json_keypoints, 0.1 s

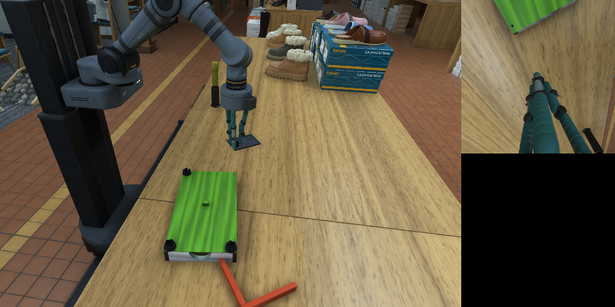R 602 -147 84, 1 0 -100, -91 -42 -1, 23. Base. Camera 695 -981 610, -11 82 -57, 99 14 2
{"arm": {"points": [601.6, -146.7, 204.2, 621.8, -137.9, 84.4, 583.1, -155.7, 84.1]}, "base": [0.0, 0.0, 0.000]}

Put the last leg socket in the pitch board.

{"arm": {"points": [604.8, -189.2, 209.2, 614.2, -184.0, 89.2, 597.4, -195.4, 89.1]}}
